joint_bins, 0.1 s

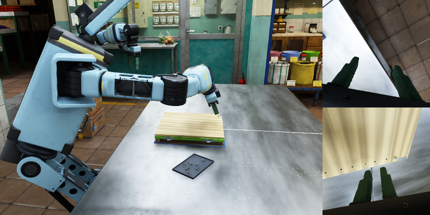R joints 113 31 -88 79 -110 66 -108, 684 -163 107, 42 12 -90, 28 92 25, 17. L joints 147 66 -96 123 -70 99 -106, 399 302 267, 0 0 -100, -28 96 0, 66. Torso joints 373. Base. Camera 37 -1216 563, 31 89 -34, 94 -34 -3

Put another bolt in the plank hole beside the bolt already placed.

125 141 135 136 141 128 133 53 128 128 128 128 128 128 128 154 128 128 128 128
